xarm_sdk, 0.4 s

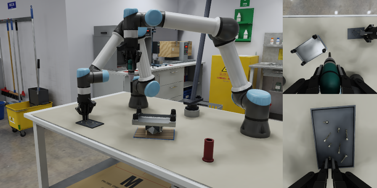R 541 -433 30, -1 0 -100, 100 -1 -1, 7. L 437 -145 357, 0 0 -100, -1 -100 0, 35. Camera 1437 778 503, -74 -63 -22, -65 76 0
right.set_servo_cartesian([541.3, -432.6, 30.2, -179.7, -0.1, 89.5])
right.set_gripper_position(67)
left.set_servo_cartesian([436.7, -144.8, 357.1, -179.9, 0.2, -0.4])
left.set_gripper_position(349)

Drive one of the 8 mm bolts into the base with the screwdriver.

right.set_servo_cartesian([541.2, -432.5, 27.2, -179.7, -0.1, 89.6])
right.set_gripper_position(84)
left.set_servo_cartesian([436.8, -144.7, 358.1, -180.0, 0.2, -0.4])
left.set_gripper_position(251)
